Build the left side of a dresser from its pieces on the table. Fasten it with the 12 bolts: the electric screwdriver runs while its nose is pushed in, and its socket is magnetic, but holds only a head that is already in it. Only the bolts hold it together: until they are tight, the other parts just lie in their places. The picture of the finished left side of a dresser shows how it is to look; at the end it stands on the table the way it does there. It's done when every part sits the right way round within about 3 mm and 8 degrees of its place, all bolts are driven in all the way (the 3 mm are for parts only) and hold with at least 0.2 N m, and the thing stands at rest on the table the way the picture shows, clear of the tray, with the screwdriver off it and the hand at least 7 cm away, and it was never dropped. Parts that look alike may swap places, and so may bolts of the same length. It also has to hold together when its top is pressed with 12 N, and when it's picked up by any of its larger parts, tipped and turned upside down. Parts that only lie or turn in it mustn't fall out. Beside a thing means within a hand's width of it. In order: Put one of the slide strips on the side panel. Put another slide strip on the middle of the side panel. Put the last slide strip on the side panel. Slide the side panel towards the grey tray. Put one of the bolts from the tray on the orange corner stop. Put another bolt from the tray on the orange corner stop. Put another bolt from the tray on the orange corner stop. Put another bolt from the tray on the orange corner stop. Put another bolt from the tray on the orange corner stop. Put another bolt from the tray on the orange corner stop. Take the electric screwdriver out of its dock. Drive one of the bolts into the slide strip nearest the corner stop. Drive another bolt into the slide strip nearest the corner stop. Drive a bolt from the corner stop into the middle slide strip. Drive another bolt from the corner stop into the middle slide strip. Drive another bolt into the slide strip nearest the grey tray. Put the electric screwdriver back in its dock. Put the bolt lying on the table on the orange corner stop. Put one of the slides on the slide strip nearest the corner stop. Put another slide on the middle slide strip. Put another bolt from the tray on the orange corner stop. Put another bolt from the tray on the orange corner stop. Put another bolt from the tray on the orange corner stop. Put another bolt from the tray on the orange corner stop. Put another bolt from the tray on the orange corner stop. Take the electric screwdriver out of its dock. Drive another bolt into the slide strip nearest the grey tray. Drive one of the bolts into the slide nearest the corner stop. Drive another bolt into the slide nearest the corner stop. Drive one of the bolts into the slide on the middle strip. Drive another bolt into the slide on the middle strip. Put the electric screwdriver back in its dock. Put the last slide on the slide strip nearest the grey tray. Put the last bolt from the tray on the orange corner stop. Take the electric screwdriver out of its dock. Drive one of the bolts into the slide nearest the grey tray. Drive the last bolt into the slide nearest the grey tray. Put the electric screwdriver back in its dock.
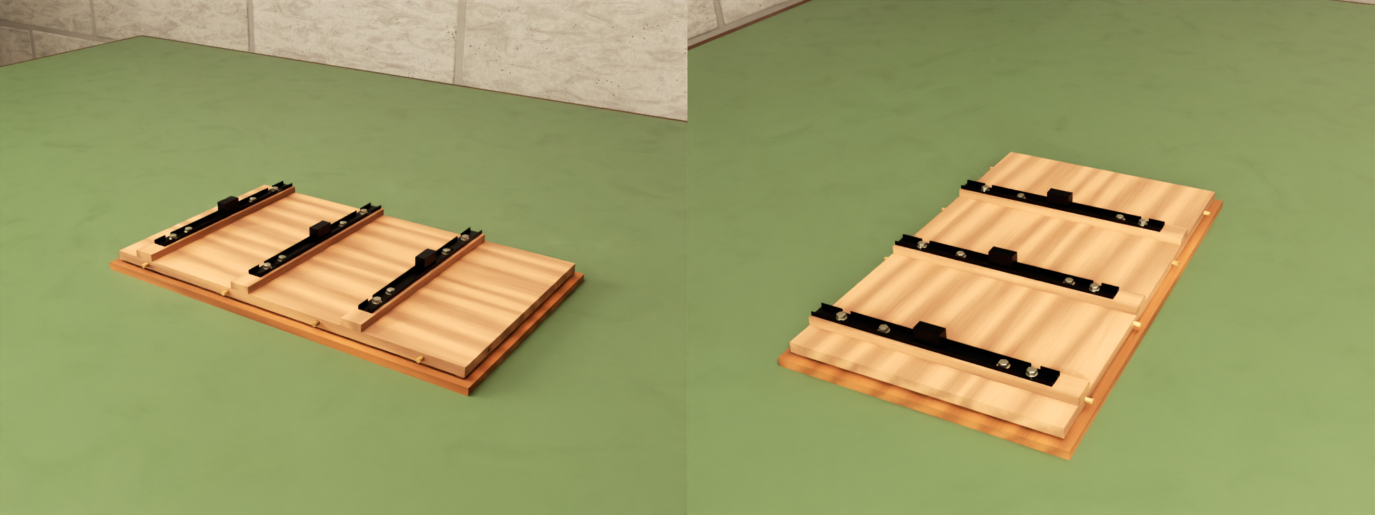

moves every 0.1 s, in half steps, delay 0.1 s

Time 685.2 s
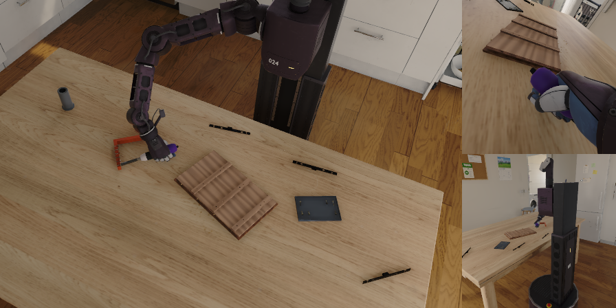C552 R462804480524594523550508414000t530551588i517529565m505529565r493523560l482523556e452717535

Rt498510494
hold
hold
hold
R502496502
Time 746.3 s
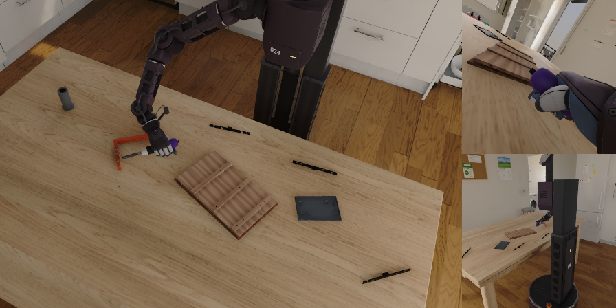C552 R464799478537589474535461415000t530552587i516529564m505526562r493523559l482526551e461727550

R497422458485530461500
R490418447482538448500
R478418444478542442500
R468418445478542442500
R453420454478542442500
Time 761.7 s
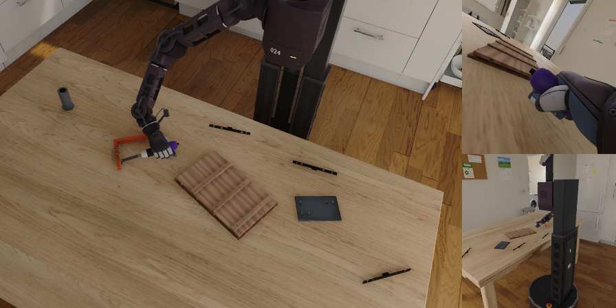C552 R464804478537589473535460415000t530553587i516529564m505526562r493523559l482526551e463731549

R494496500
hold
hold
R500498500i502509478
R498498500
hold
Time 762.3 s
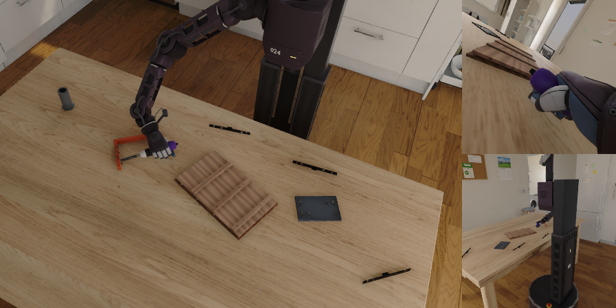C552 R463804478537589473535460415000t530553587i516529564m505526562r493523559l482526551e463731548

R500500500i501509478
R500500498m499512485
R500500498
R500498500
R500496500
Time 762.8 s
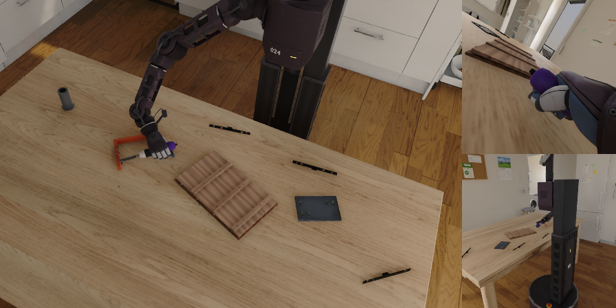C552 R462804478537589473535460415000t530553587i517529564m504526562r493523559l482526551e463731547

R498496500500500502500
Rm500512485
R498496500
hold
R500496500
hold
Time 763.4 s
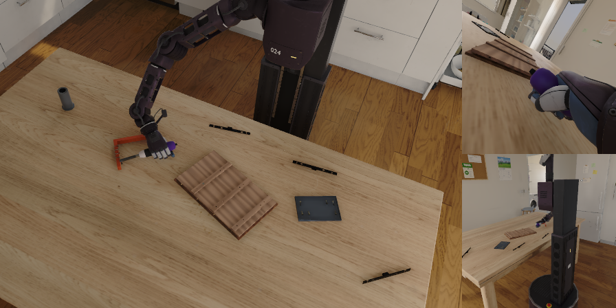C552 R462804478536589473535460415000t530553587i517529564m504526562r493523559l482526551e463731547

Ri500509478
hold
Rm501512485
hold
hold
Ri501509478
Rl501509489
hold
hold
hold
Rm500512485
Rr500512485
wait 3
Rr499512485
Rm499512486
hold
Rr498512484
R502496500
R504496500
R506496502m500512485
R508496503l501510490
R510496503
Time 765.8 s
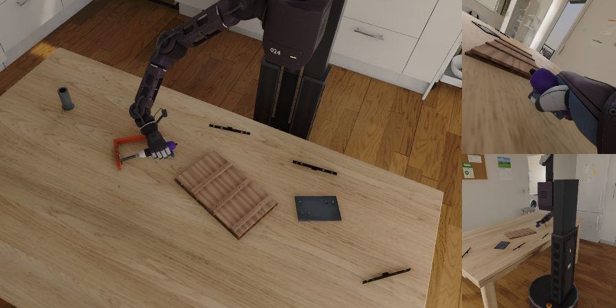C552 R462804478536589473535460415000t530553587i516529564m504527562r493523559l482526551e463731548

R512496503
R512496505
hold
R506496502
hold
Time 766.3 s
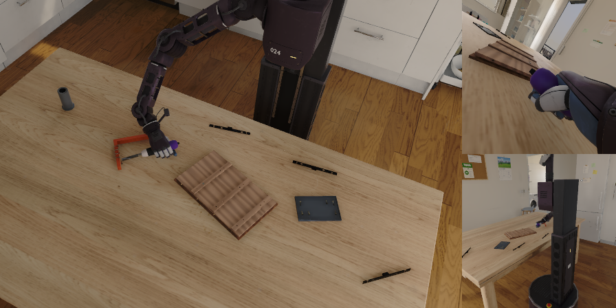C552 R464804479536589473535460415000t530553587i516529564m504527562r493523559l482526551e462730550

hold
Rm501512485
hold
hold
hold
Rm500512485
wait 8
Rm499512485
hold
Rl500509490
hold
hold
Rr499512484
Rm500512485
hold
hold
hold
hold
Rm501512484
hold
hold
hold
hold
hold
hold
Rm500512485
hold
hold
hold
hold
hold
hold
Rr500511484
hold
hold
hold
hold
hold
hold
Rr499511484
hold
Rm499512485
Rl501510490
hold
Rm500512485
hold
hold
Rr498511483
hold
hold
hold
R502490500
R502476498r499512484
R512460495498502496500
R529450490499506488500
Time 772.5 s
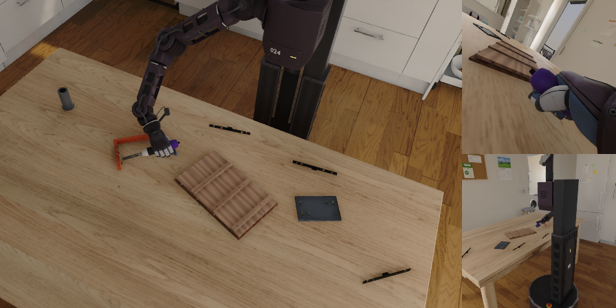C552 R464802479536589473535460415000t530553587i516529564m504526562r492523559l482526551e462729551

R550444482498512478500
R568442471496516470500m501512485
R579440466493518465500
R581440466493520461500
R577440468493520459500r499512484
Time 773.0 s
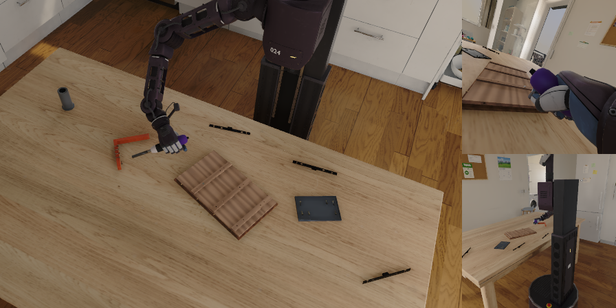C552 R477789473550580466518452414000t530553587i516529564m505526562r493523559l482526551e460725557

R575438466493522457500
R571436463491524455500m500512485
R571434465492524453500
R571430465492526449500
R569426463492528445500
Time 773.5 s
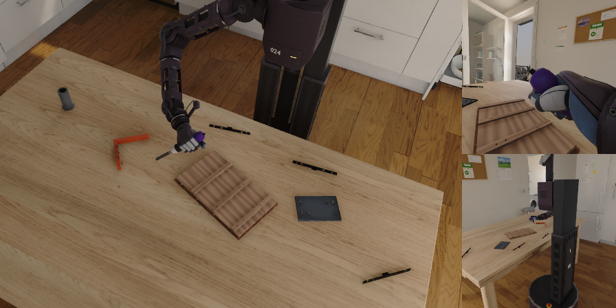C552 R495773464567555451483447417000t530553587i516529564m505526562r493523559l482526551e465731561

R565428463490530441500
R563432465491532439500
R556440472490532441500
R546450479492530445500
R535462489492526451500m499512485
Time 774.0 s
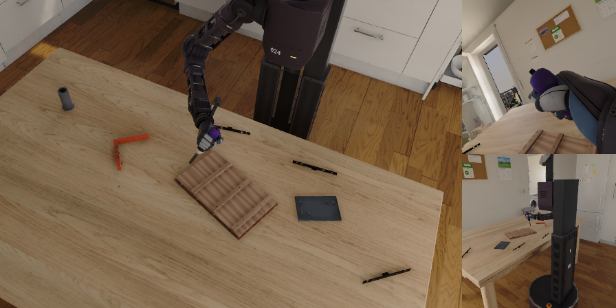C552 R510755455570516431440461430000t530553587i516529564m505526562r493523559l482526551e485749565

R529472492493524455500i502509478
R525486494495520463500
R520502496496514472500
R512514497497508484500i501509478
R506520498499504492500
